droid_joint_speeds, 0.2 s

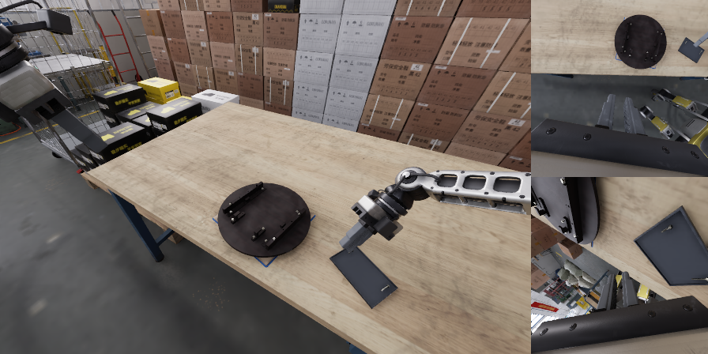R joints 72 72 -104 91 -46 62 9, 362 -285 102, -14 68 -72, -29 -72 -63, 11. L joints 111 51 -88 98 -72 86 -6, 474 186 395, 19 -27 -94, -83 -56 0, 17. Torso joints 444. Base. Head -13 40. Camera 123 -19 567, 75 -17 -64, -22 -97 0

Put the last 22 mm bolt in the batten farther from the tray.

[-0.01, 0.16, -0.06, -0.04, 0.10, 0.16, 0.46, 0.90, 0.00, 0.00, 0.00, 0.00, 0.00, 0.00, 0.00, 0.85, 0.000, 0.000, 0.000, 0.00, 0.00, 0.00]
